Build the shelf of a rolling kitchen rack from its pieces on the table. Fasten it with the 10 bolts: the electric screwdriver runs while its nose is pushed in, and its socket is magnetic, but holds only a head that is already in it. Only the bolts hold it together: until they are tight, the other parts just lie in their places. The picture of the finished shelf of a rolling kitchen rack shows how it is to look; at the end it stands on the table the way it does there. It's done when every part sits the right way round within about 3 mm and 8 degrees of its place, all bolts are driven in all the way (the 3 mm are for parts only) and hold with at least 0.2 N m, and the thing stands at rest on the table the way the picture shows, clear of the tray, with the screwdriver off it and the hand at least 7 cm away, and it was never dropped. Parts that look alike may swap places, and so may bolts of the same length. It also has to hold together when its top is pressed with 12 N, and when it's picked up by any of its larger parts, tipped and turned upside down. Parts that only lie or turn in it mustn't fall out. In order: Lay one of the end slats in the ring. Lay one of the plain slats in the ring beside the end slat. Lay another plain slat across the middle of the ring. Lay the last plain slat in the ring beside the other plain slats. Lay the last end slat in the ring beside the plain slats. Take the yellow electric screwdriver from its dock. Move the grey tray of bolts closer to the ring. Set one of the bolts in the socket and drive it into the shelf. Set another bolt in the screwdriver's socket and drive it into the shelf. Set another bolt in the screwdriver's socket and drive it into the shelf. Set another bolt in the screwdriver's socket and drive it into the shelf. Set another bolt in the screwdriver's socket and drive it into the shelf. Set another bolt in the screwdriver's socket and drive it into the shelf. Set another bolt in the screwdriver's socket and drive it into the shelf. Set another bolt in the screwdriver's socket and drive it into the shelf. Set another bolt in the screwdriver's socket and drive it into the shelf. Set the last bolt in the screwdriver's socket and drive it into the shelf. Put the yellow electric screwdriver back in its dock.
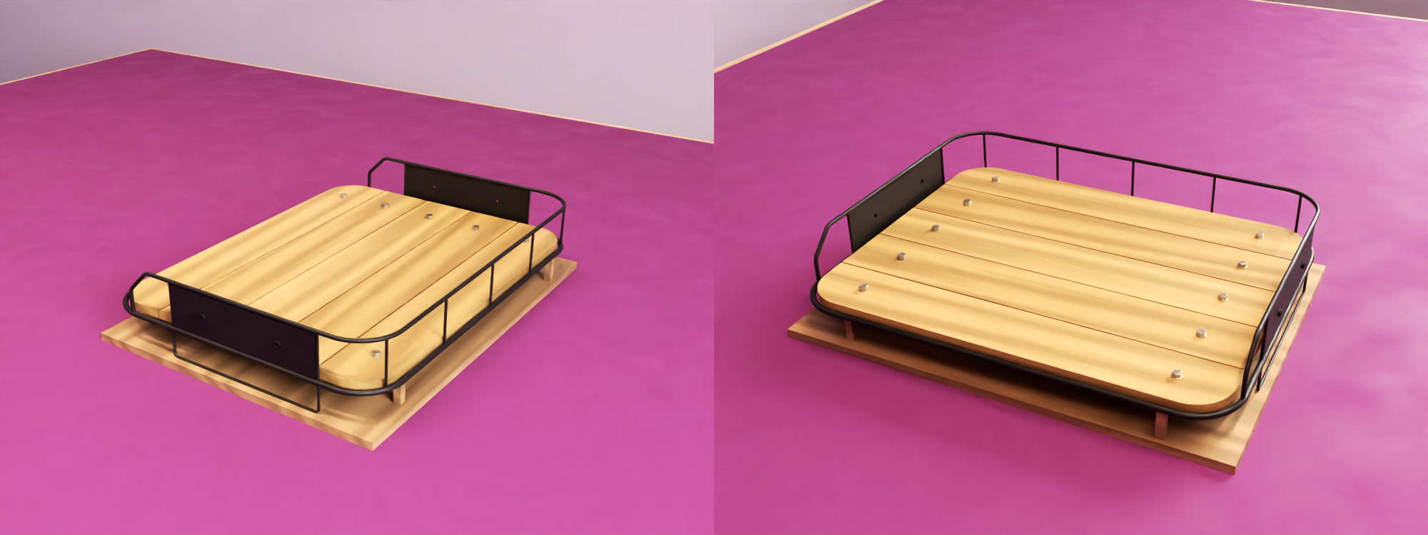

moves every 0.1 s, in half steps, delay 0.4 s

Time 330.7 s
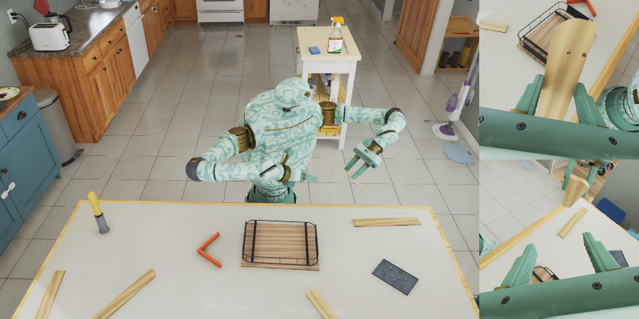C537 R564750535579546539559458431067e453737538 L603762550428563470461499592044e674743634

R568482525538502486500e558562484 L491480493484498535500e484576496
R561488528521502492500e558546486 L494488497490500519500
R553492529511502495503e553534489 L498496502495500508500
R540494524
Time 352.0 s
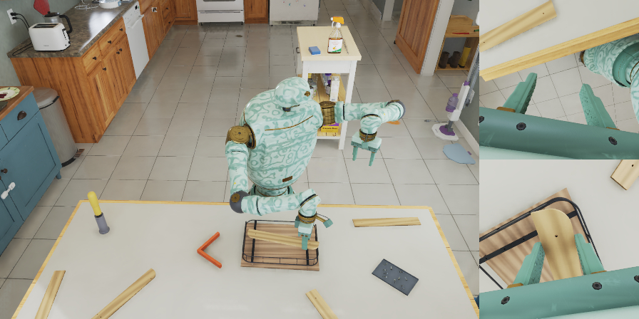C537 R557805499502599488475489404044e494775531 L628769578498600502417497555062e672732633

R500500500
hold
hold
hold
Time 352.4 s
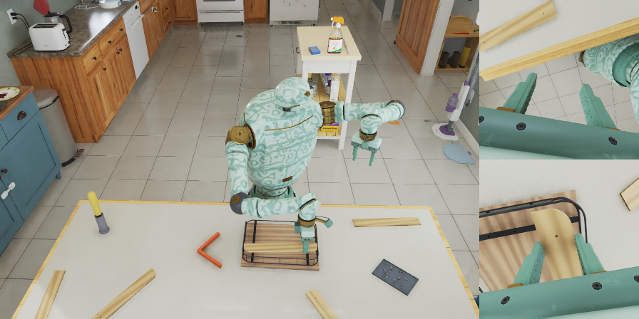C537 R557809498502599489498489401044e494778533 L628769578498600502417497555062e672732633

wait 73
R498502500
R498510500500502502500
R498520500
R498528500
R500532502
R502534502
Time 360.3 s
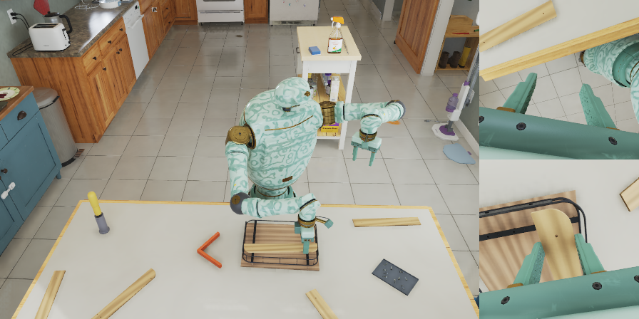C537 R557809498502599489497489401044e494778533 L628769578498600502417497555062e672732633

R500532500
R496522498
R494510495
R494506497
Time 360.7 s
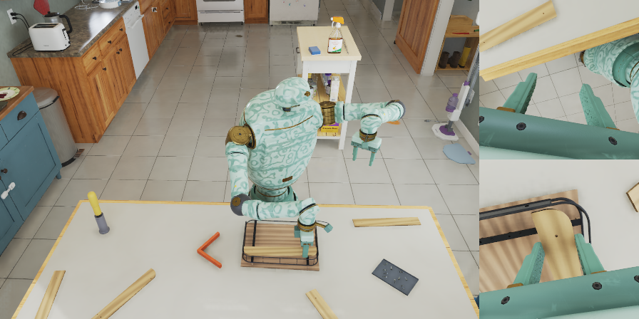C537 R556815498501599489496489401044e495782534 L628769578498600502417497555062e672732633

R496504498
hold
hold
hold
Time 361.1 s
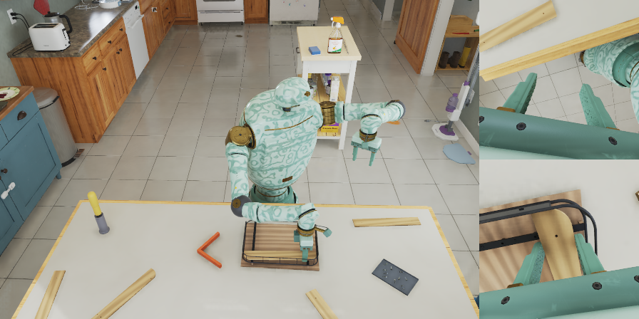C537 R556820497501599489497489401044e495785536 L628769578498600502417497555062e672732633

hold
hold
hold
hold
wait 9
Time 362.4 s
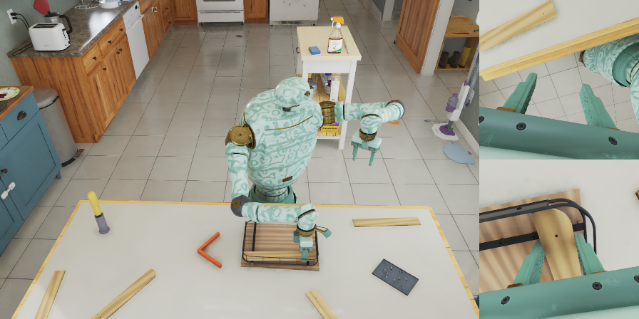C537 R556821497501599489496489401044e495785536 L628769579498600502417497555062e672732633

hold
hold
hold
R496500498
hold
R498500498
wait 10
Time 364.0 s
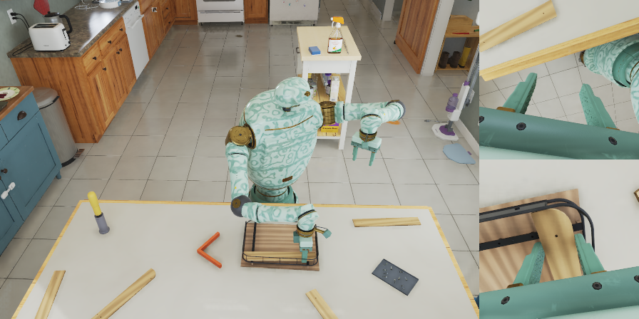C537 R556821496501599489496489401044e495785536 L628769579498600502417497555062e672732633

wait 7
R498500500500500500515
R498500500500500500506
hold
hold
hold
R500498502490500501500
R502496504476500502496
R502494504474500499500
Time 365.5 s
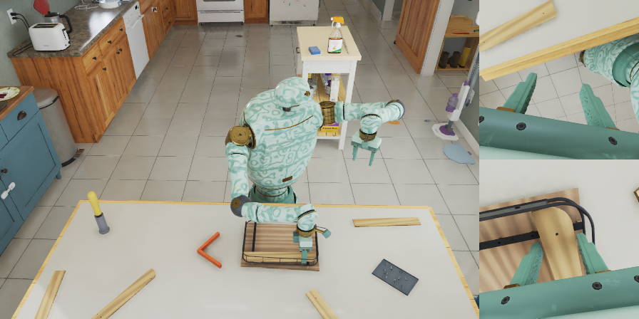C537 R555821496501599489496489401050e494785536 L628769579498600502417497555062e672732633

R500494502482502498495
R498498500490502501500
R498500500494502501495
R500500502494502499500e502510504
